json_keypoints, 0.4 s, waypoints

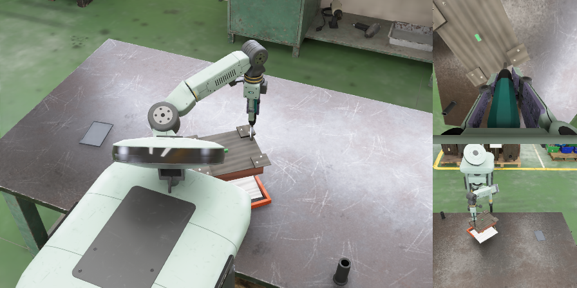R 760 7 317, -1 -1 -100, 99 17 -1, 27. Base. Camera -529 -409 1448, 67 29 -69, 39 -92 -1
{"arm": {"points": [761.2, 8.8, 436.9, 736.8, 3.2, 317.3, 782.8, 11.2, 316.6]}, "base": [0.0, 0.0, 0.000]}

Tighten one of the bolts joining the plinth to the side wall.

{"arm": {"points": [763.9, 6.7, 438.9, 753.7, 12.2, 319.0, 769.5, -0.2, 318.8]}}
